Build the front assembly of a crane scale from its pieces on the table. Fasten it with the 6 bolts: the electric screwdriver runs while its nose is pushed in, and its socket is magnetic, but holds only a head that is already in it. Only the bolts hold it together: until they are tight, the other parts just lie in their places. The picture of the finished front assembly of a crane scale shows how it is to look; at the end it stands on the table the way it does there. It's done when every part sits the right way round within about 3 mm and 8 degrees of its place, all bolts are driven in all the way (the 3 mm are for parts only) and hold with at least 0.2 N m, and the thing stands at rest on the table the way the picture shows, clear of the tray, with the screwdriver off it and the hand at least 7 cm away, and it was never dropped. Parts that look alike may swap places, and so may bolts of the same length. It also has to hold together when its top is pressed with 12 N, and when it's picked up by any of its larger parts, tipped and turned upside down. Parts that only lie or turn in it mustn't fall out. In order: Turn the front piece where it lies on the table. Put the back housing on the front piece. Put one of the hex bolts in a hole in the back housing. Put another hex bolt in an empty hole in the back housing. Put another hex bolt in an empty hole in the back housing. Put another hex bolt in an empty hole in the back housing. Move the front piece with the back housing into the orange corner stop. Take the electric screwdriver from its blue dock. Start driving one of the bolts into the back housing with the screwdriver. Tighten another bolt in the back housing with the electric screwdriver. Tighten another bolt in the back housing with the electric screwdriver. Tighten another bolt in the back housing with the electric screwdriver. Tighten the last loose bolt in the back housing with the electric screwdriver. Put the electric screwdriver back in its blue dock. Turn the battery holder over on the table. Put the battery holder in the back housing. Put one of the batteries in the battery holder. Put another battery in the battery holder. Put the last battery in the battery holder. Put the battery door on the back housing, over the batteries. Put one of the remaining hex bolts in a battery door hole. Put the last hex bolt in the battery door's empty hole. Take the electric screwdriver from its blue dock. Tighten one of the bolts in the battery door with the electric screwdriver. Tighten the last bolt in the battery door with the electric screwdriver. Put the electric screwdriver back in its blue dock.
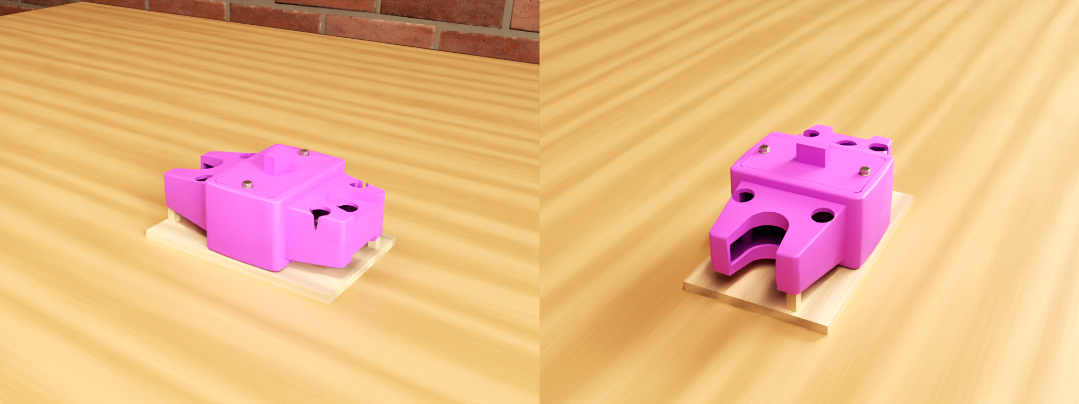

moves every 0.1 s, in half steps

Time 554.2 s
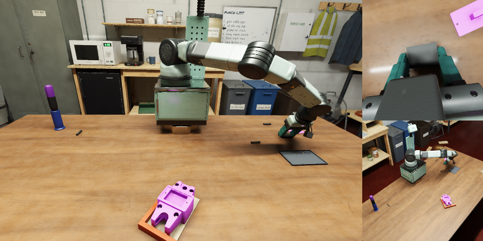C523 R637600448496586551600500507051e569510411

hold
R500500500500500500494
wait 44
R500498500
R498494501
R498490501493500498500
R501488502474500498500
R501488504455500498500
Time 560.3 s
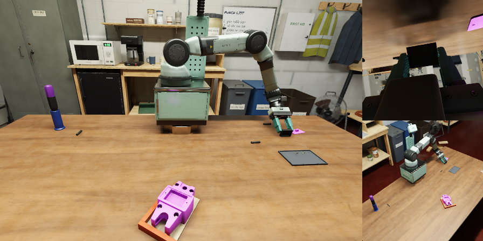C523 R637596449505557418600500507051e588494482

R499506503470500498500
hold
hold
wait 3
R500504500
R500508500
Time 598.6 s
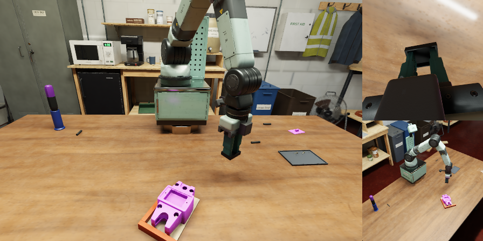C523 R544578371502600505416504446026e524448405

R425500439506568498500
R425500439506564498500
R419500434507566496500
R424502437507560496500
R424502437505558496500
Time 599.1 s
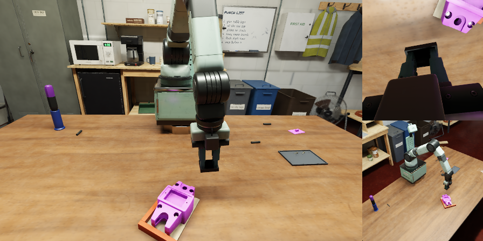C523 R524578355509599508400509502026e510453397

R428504437505554496500
R428508437505552496500
R430514443505544496500
R438518453503536497500
R450524464501528497500
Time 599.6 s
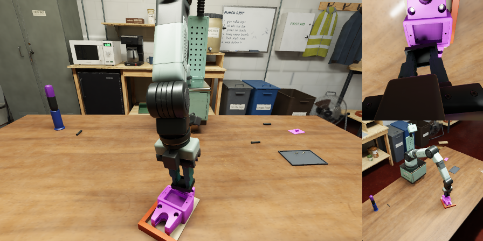C523 R506581340515599508410511542026e499461390

R468528475502518499500
R484522484502510499500
R494512494
hold
hold
hold
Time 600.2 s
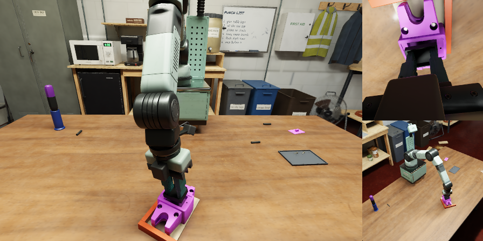C523 R503585337517598507413511548026e496467387

hold
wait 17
R502502499
R503506501
R503508501498498501500
R503508501
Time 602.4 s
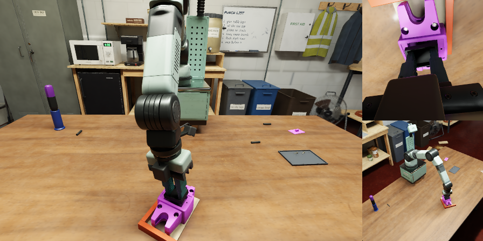C523 R503586337516598507413511548026e496467387

R502508499500500500500
R500508500
hold
R498502501
R496500499
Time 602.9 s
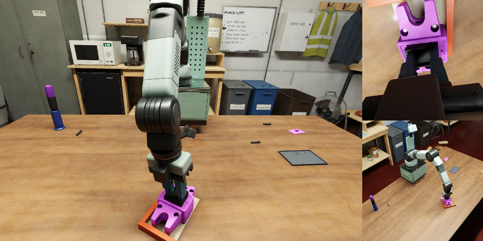C523 R503587337516598507413511547026e496468387

R493500498
R496500499499500503500
R500502500495500510500
R500504500494500515500
R500504500494500515500
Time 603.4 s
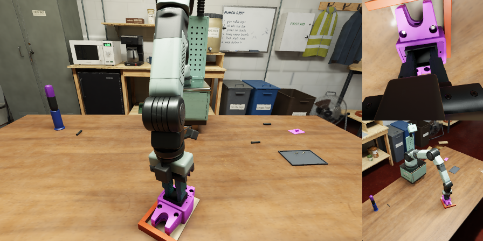C523 R503588337509599504412506547026e500467387

R500504500492500515500
R500506500492500515500
R503506501495500510500
R503506501
R503508501
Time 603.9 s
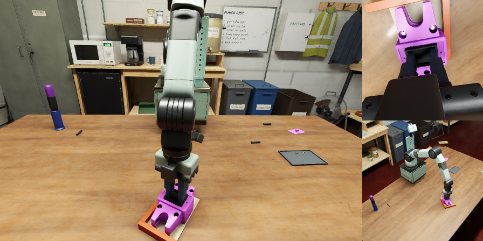C523 R503589337501600500412501547026e507466388

R502508499
R502508499
R500506500
R500508500
R499508503
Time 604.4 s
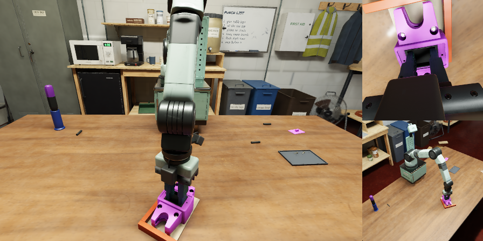C523 R503591337501600500412501547026e507468387

R499506503
hold
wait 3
R499506503500500500490
hold
hold
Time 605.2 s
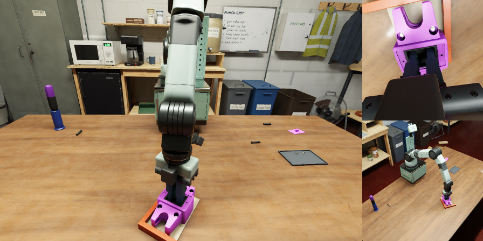C523 R503592338500600500412500547016e508468387

hold
hold
R500494500
R502486499
R502460499
R503430501
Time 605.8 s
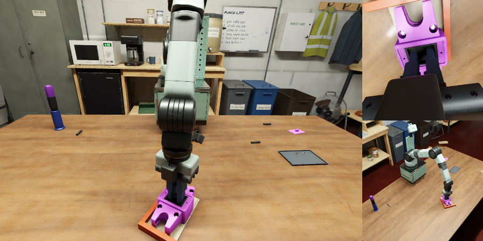C523 R503588338500600500412501547016e507466388

R501438502
R501474502
hold
hold
hold
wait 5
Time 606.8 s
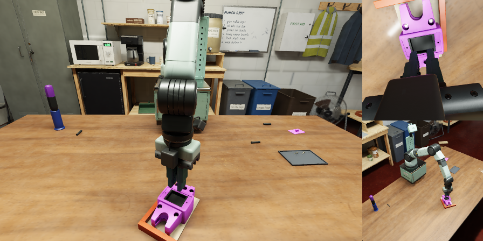C523 R503580338500600499412501547016e508460392

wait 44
R506494504500500500540
R518474517500498500540
R536460532500494500540
R551462551500492500533
R561476564502490499500
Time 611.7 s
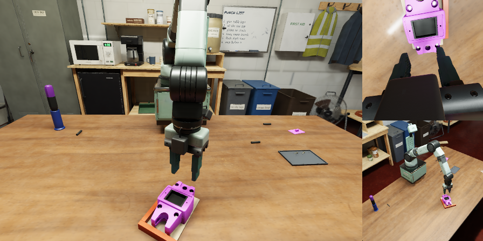C523 R508575343501600499411501545047e511453397

R567490568502488499500
R565498567500486500500
R567496568500484500500
R567494568500484500500
R570496569500484500500
